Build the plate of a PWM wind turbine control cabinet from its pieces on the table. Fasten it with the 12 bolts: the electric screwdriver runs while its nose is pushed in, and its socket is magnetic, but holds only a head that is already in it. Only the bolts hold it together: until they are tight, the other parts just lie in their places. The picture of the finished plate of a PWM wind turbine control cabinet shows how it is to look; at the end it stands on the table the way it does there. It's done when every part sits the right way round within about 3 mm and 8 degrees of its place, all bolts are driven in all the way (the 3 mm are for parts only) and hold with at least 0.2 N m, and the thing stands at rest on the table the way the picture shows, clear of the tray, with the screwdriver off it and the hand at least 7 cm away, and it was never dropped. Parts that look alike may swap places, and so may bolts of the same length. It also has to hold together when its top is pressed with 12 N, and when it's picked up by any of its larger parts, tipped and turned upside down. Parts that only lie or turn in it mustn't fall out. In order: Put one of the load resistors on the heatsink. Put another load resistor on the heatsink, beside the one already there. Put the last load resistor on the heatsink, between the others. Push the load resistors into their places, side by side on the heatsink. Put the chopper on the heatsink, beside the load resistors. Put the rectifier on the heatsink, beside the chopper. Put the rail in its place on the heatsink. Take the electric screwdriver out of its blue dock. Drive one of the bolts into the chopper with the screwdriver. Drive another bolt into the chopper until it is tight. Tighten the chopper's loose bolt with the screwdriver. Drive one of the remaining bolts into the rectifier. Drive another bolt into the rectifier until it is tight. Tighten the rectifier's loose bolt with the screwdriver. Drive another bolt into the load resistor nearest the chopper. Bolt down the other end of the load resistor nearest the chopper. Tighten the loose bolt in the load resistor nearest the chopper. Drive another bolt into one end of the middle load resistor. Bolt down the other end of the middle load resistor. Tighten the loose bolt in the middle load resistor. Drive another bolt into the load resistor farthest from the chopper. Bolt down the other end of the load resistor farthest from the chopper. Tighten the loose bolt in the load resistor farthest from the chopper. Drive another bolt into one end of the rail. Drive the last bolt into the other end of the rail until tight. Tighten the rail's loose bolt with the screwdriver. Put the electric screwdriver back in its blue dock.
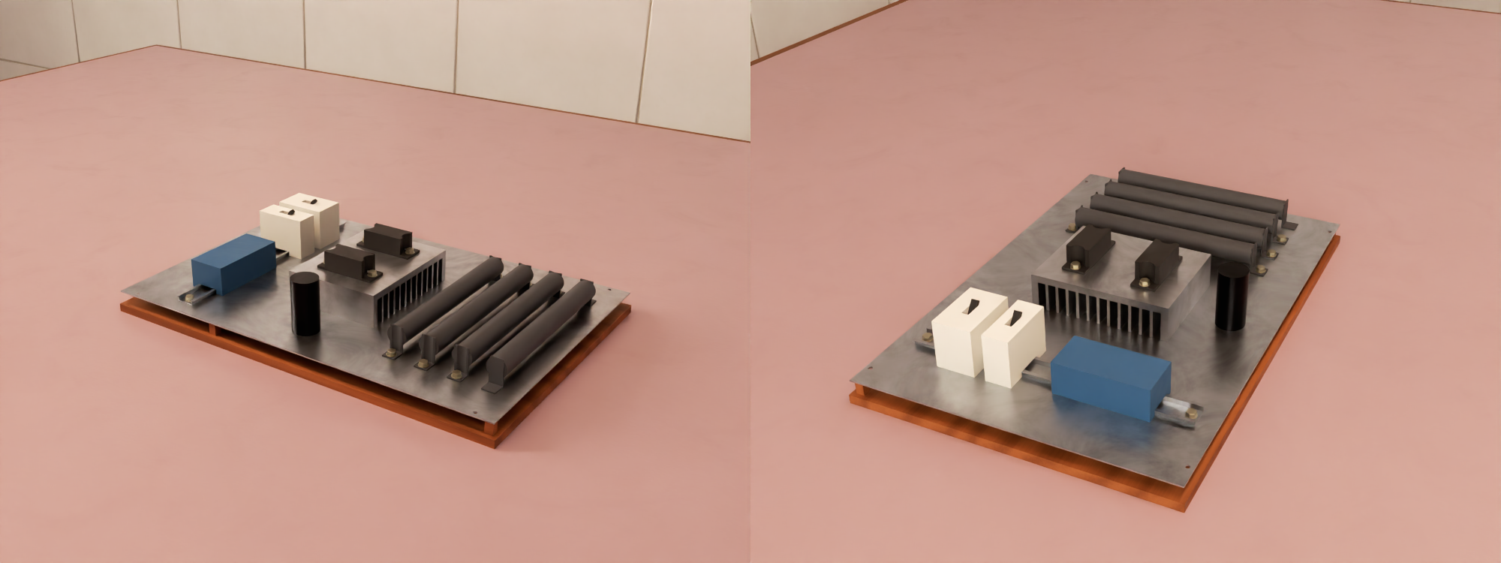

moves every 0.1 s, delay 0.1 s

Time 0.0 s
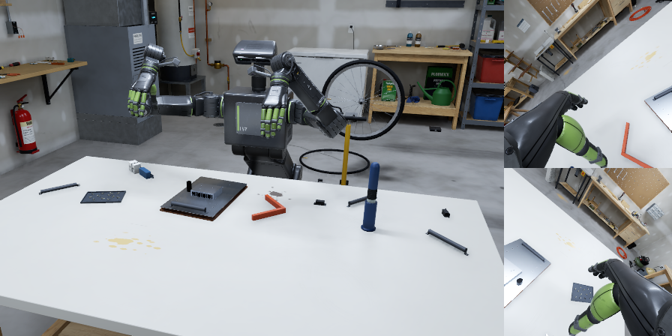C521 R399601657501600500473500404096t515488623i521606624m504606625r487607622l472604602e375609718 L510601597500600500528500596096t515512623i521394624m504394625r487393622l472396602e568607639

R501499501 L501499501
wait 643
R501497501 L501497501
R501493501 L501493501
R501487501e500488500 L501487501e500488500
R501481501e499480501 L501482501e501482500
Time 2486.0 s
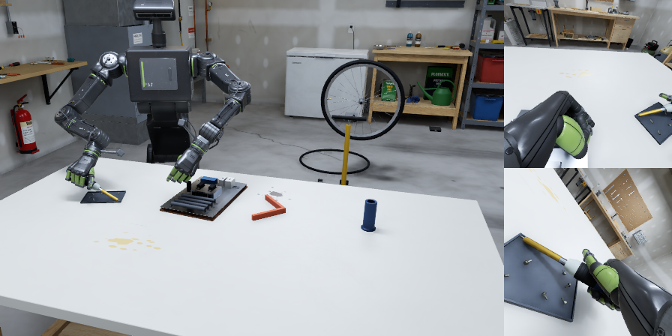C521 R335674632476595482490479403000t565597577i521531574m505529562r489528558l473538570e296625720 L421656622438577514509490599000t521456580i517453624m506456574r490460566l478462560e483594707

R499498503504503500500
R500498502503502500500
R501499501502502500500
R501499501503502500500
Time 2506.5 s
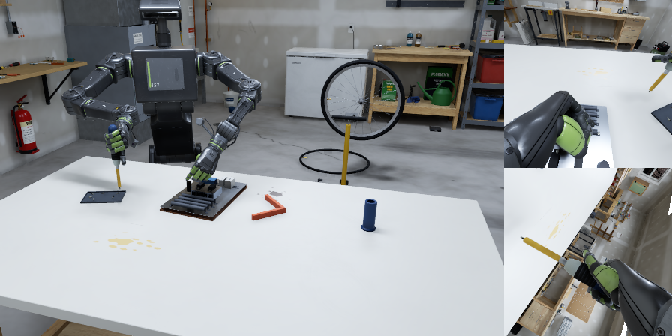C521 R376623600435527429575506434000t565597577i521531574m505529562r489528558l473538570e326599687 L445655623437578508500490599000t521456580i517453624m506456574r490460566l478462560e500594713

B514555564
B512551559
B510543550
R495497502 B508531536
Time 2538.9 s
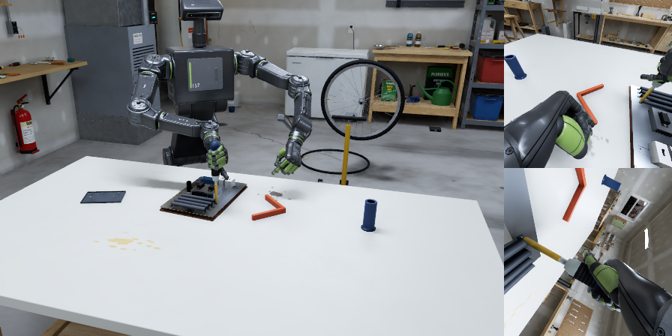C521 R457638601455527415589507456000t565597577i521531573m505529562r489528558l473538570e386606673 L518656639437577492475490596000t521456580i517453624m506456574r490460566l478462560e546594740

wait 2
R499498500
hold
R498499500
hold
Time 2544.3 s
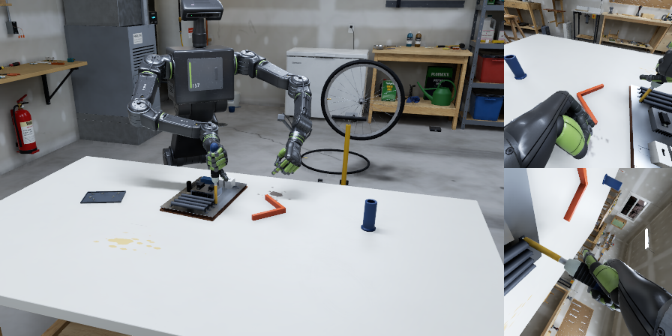C521 R457639600455527415589507455000t565597577i521530573m505529562r489528558l473538570e386607674 L518656639437577492475490596000t521456580i517453624m506456574r490460566l478462560e546594740

R499499502
R498499501
hold
hold
R499499500
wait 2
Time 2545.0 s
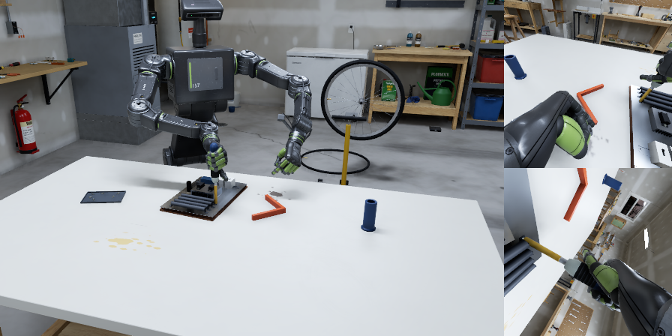C521 R457639600456527415589506455000t564597577i521530573m505529562r489528558l473538570e386607674 L518656639437577492475490596000t521456580i517453624m506456574r490460566l478462560e546594740

hold
hold
R499499501500500500500
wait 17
R499500501
R499501500
R499502500
R498502500e503498499
R498503501
R498503500
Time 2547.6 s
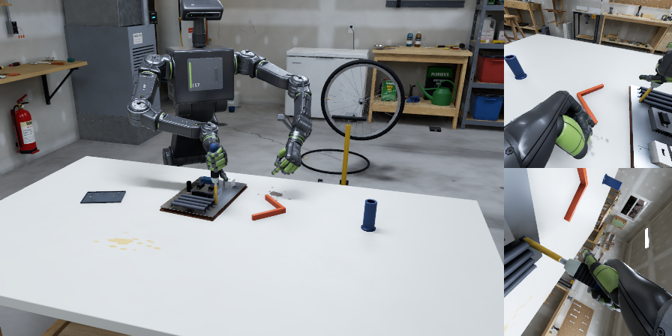C521 R456639599456527415589506456000t564597577i521530573m505529562r489528558l473538570e386606673 L518656639437577492475490596000t521456580i517453624m506456574r490460566l478462560e546594740

R499503500
hold
R499503501
hold
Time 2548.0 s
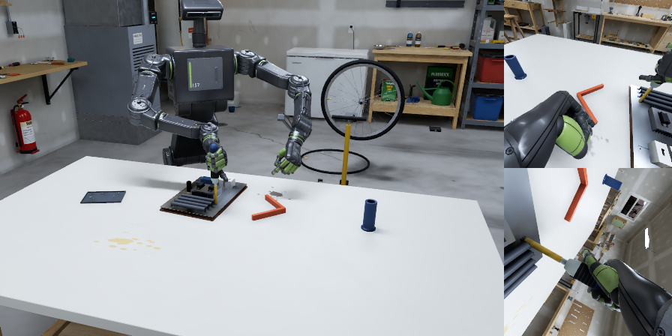C521 R456640599456528415589506456000t564597577i521530573m505528562r489528558l473538570e386606673 L518656639437577492475490596000t521456580i517453624m506456574r490460566l478462560e546594740

hold
hold
R498503501
hold
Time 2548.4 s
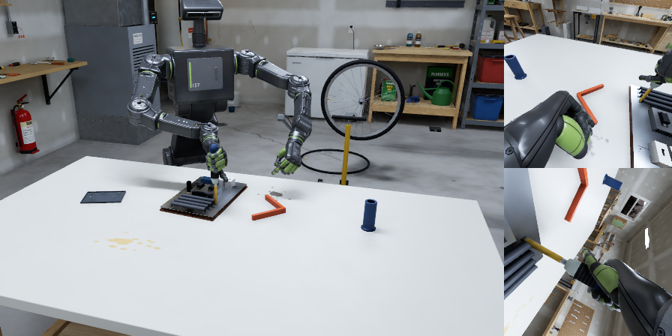C521 R456640599456528415589506456000t564597577i521530573m505528562r489528558l473538570e386606674 L518656639437577492475490596000t521456580i517453624m506456574r490460566l478462560e546594740

hold
hold
hold
hold
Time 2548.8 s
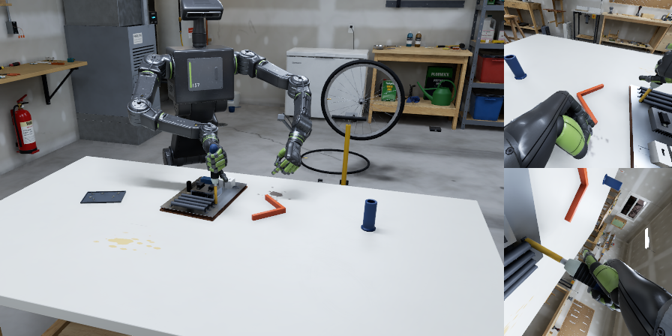C521 R456640599456528415589506456000t564597577i521530573m505529562r489528558l473538570e386606674 L518656639437577492475490596000t521456580i517453624m506456574r490460566l478462560e546594740

R499503500
hold
hold
R498503501
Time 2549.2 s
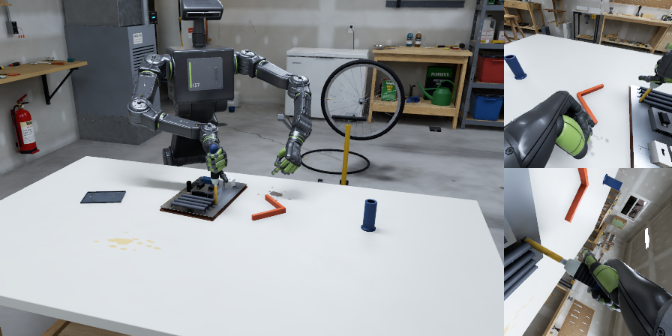C521 R456640599456528415589506456000t564597577i521530573m505528562r489528558l473538570e387606674 L518656639437577492475490596000t521456580i517453624m506456574r490460566l478462560e546594740

hold
hold
hold
hold
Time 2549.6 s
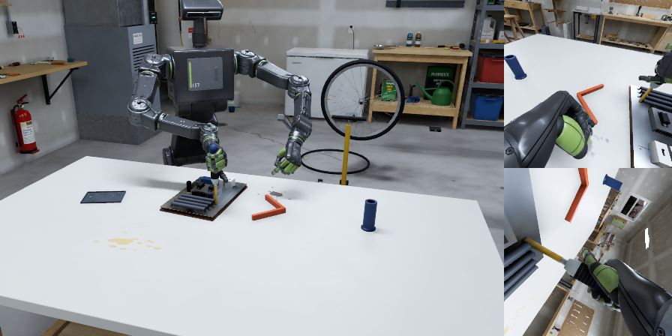C521 R456640599456528415589506456000t564597577i521530573m505528562r489528558l473538570e386607674 L518656639437577492474490596000t521456580i517453624m506456574r490460566l478462560e546594740

R498503500
R498504500
hold
hold
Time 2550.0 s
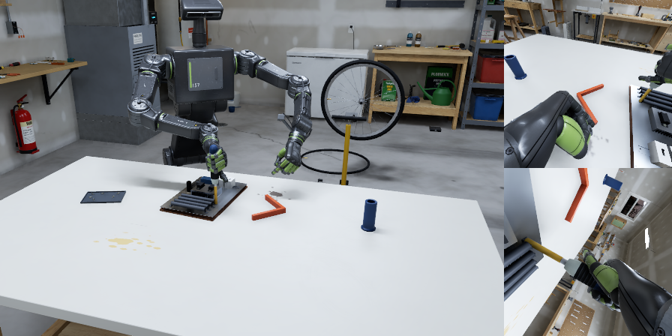C521 R456641599456528415589506456000t564597577i521530573m505528562r489528558l473538570e386607674 L518656639437577492475490596000t521456580i517453624m506456574r490460566l478462560e546594740

hold
hold
hold
hold
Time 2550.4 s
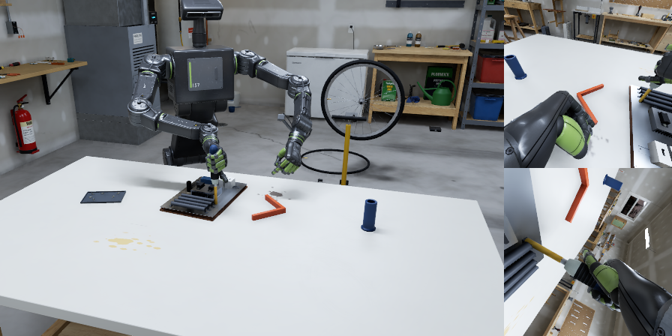C521 R456641599456528415589506456000t564597577i521530573m505528562r489528558l473538570e386607674 L518656639437577492475490596000t521456580i517453624m506456574r490460566l478462560e546594740

hold
hold
hold
hold
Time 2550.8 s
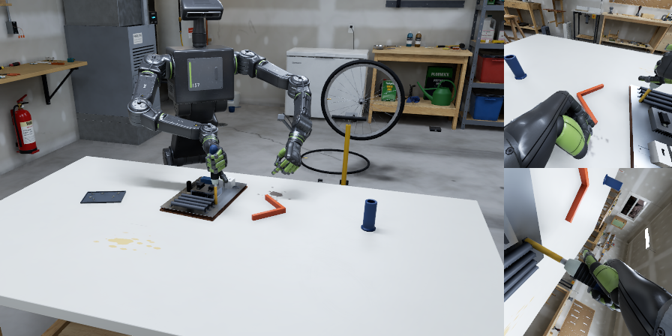C521 R456641599456528415589506456000t564597577i521530573m505528562r489528558l473538570e386607674 L518656639437577492475490596000t521456580i517453624m506456574r490460566l478462560e546594740

hold
hold
Rl500500497
hold
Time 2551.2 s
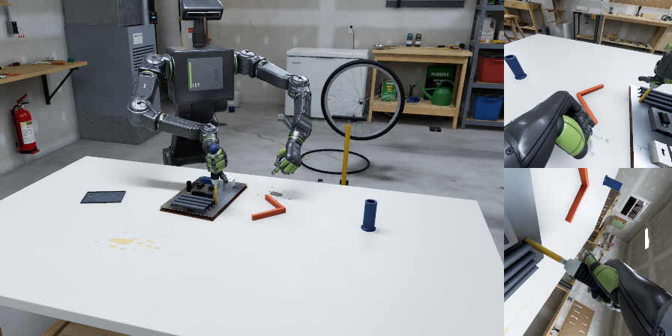C521 R457641599456528414590506456000t565597578i521531573m505529562r489528558l473538570e386607674 L518656639437577492475490596000t521456580i517453624m506456574r490460566l478462560e546594740

hold
hold
hold
hold
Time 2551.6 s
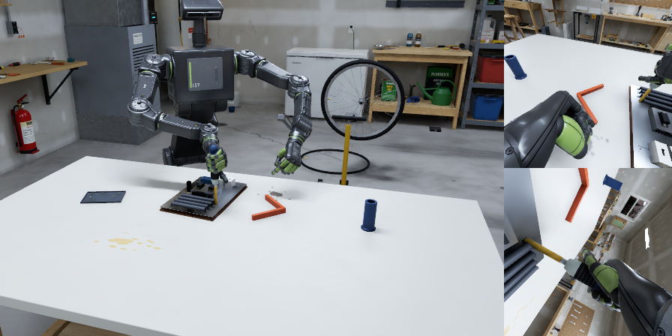C521 R456641599456528415589506456000t564597578i521530573m505529562r489528558l473538570e386607674 L518656639437577492475490596000t521456580i517453624m506456574r490460566l478462560e546594740

hold
hold
hold
hold
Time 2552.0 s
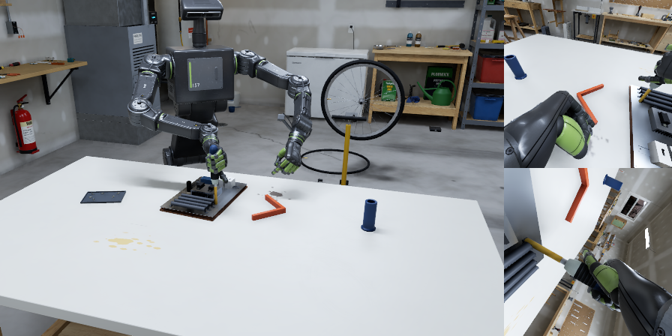C521 R456641599456528415589506456000t564597578i521530573m505529562r489528558l473538570e386607674 L518656639437577492475490596000t521456580i517453624m506456574r490460566l478462560e546594740

hold
hold
hold
hold
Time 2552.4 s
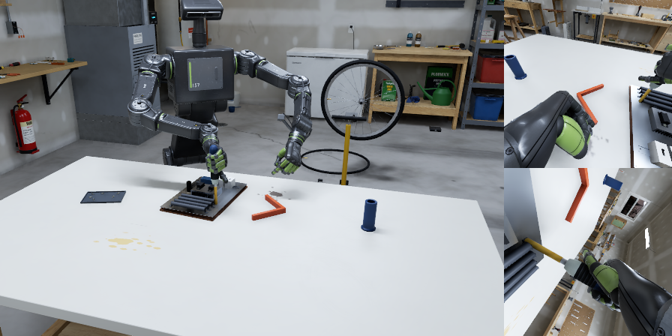C521 R456641599456528415589506456000t564597578i521530573m505529562r489528558l473538570e386607674 L518656639437577492475490596000t521456580i517453624m506456574r490460566l478462560e546594740

hold
hold
hold
hold
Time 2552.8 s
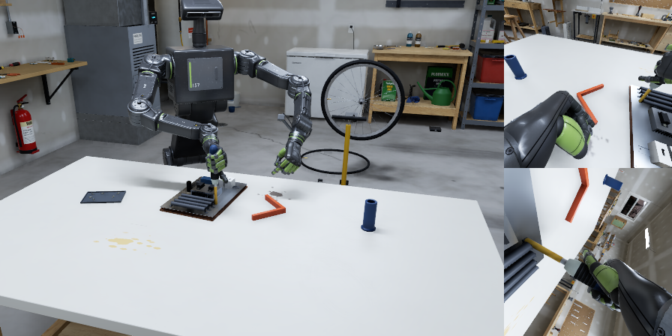C521 R456641599456528415589506456000t564597578i521530573m505529562r489528558l473538570e386607674 L518656639437577492475490596000t521456580i517453624m506456574r490460566l478462560e546594740

hold
hold
R498500501
R499495502
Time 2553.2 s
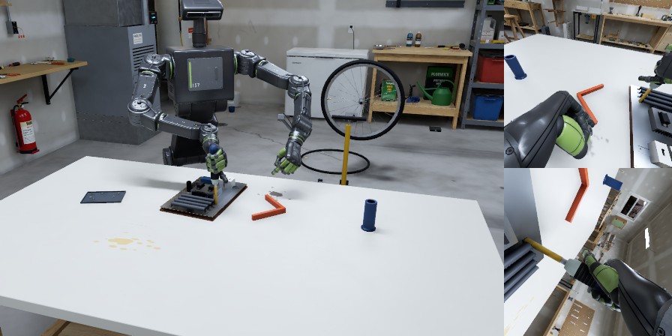C521 R456641599456528415589506456000t564597578i521530573m505529562r489528558l473538570e386607674 L518656639437577492475490596000t521456580i517453624m506456574r490460566l478462560e546594740

R499494502
R499494502
R499493502
R500492502
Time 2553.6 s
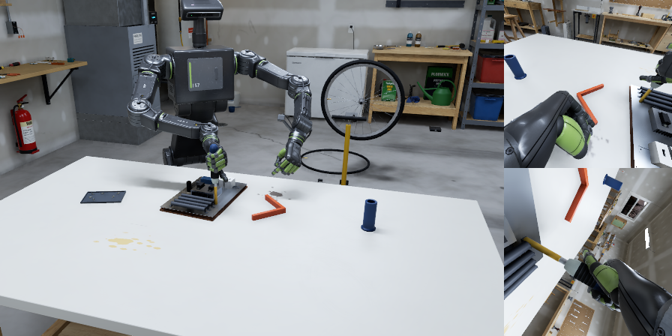C521 R456640600456527415589506456000t564597577i521531573m505529562r489528558l473538570e386606673 L518656639437577492474489596000t521456580i517453624m506456574r490460566l478462560e546594740

R499491502
R500492501
R500490501
R500487502501500500500
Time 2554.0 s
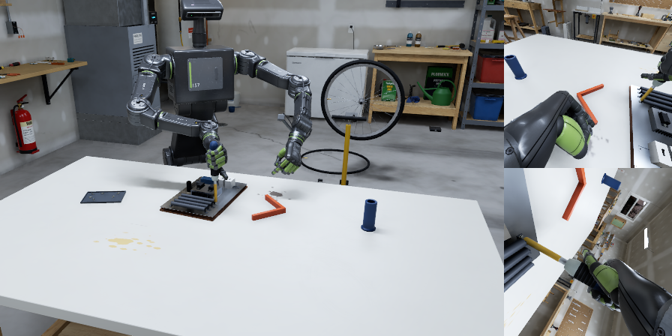C521 R456637600455526414589506455000t565597577i521530573m505529562r489528558l473538570e386606673 L518656639437577492474490596000t521456580i517453624m506456574r490460566l478462560e547594740

R500487502
hold
hold
hold
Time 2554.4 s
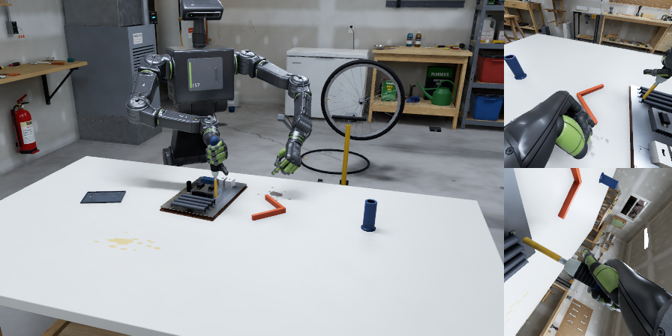C521 R457633600455527415589507455000t565597577i521530573m505529562r489528558l473538570e385604672 L518656639437577492475490596000t521456580i517453624m506456574r490460566l478462560e546594740

hold
R499498501
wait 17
R496496502
R489490505
R480488509
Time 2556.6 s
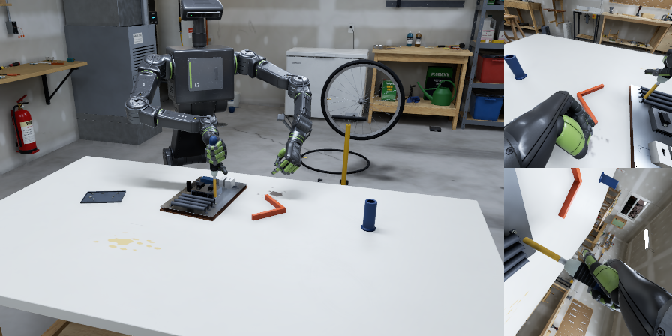C521 R456633600455527415589507455000t565597577i521530573m505529562r489528558l473538570e385604672 L518656639437577492475490596000t521456580i517453624m506456574r490460566l478462560e546594740

R469490513e469494501
R461496515
R457499517
R458502518
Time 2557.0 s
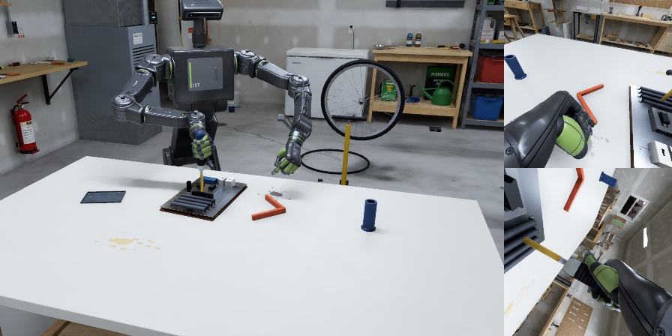C521 R442630606456527414589507456000t565597577i521530573m505529562r489528558l473538570e371602673 L518656639437577492475490596000t521456580i517453624m506456574r490460566l478462560e547594740

R463502516
R470503513
R476503510
R483504508e487497505
